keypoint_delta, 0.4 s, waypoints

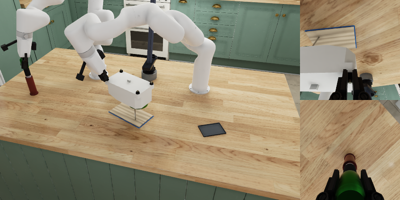R -687 616 1222, -24 96 -14, -51 0 86, 36. L -225 589 1032, 31 92 24, -70 5 71, 8. Camera 815, 0 58 82, 100 0 0

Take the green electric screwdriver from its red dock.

R500500500482500531518500469 L500501500503500497497500503
